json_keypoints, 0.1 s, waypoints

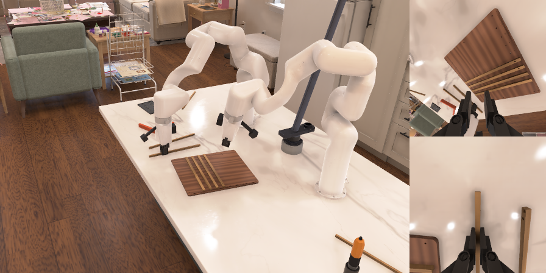R 565 -220 785, 0 0 -100, -3 -100 0, 6. L 405 67 948, -8 -37 -93, 68 66 -32, 22. Camera 1141 1253 1740, -41 -77 -49, -89 46 2
{"right": {"points": [565.9, -219.5, 905.4, 565.8, -206.8, 785.4, 565.1, -232.9, 785.4]}, "left": {"points": [415.1, 111.2, 1059.6, 419.7, 80.7, 941.7, 391.1, 53.2, 955.2]}}

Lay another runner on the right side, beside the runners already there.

{"right": {"points": [565.8, -219.3, 905.7, 566.0, -209.6, 785.6, 565.2, -229.6, 785.7]}, "left": {"points": [394.5, 130.8, 1107.0, 393.3, 72.6, 1000.1, 384.7, 40.6, 1025.8]}}
